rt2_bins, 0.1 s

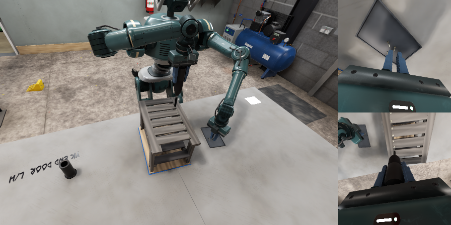R 402 -111 368, 0 0 -100, 0 -100 0, 37. L 538 94 31, 1 1 -100, 95 31 1, 12. Base. Camera 914 -435 735, -63 36 -69, 41 90 10

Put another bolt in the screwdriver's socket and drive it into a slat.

0 128 128 129 128 128 128 254 128 128 128 128 128 128 228 128 128 128
